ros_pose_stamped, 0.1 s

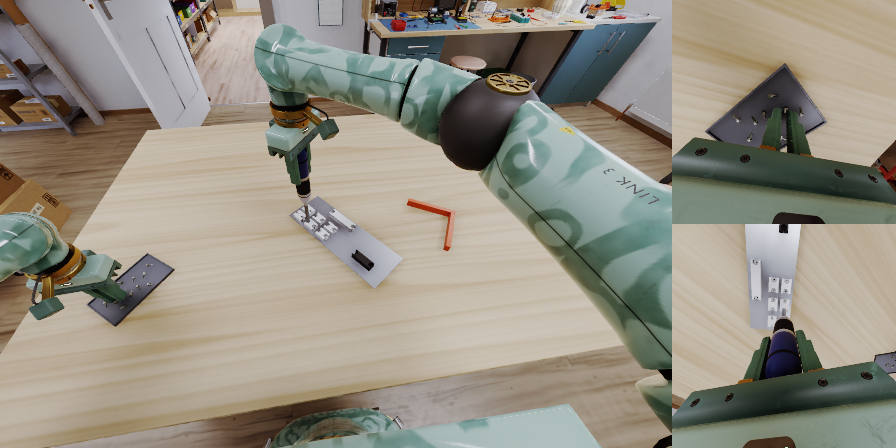R 598 17 185, 1 0 -100, -83 55 -1, 33. L 443 444 16, 0 0 -100, -8 100 0, 9. Base. Camera 179 -9 520, 62 -8 -78, -12 -99 0
right_pose: {position: {x: 0.5980, y: 0.0170, z: 0.1846}, orientation: {x: -0.474, y: 0.881, z: -0.003, w: 0.003}}
right_gripper: {position: 0.0330}
left_pose: {position: {x: 0.4426, y: 0.4438, z: 0.0160}, orientation: {x: 0.041, y: -0.999, z: 0.002, w: 0.002}}
left_gripper: {position: 0.0094}
base: {forward: 0.0000, left: 0.0000, turn_left: 0.000}

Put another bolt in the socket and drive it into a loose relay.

right_pose: {position: {x: 0.5975, y: 0.0173, z: 0.1849}, orientation: {x: -0.474, y: 0.881, z: -0.004, w: 0.003}}
right_gripper: {position: 0.0230}
left_pose: {position: {x: 0.4422, y: 0.4431, z: 0.0135}, orientation: {x: 0.041, y: -0.999, z: 0.002, w: 0.002}}
left_gripper: {position: 0.0097}
base: {forward: 0.0000, left: 0.0002, turn_left: 0.000}
